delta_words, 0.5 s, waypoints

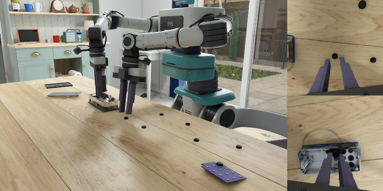R -199 296 1153, 2 100 0, -35 1 94, 17. L -70 317 972, -12 99 -12, 78 1 -63, 26. Base. Camera 1112, 0 26 97, 100 0 0

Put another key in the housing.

R down 6 tipaway 0 close 5 L down 6 tipaway 0 B500500500
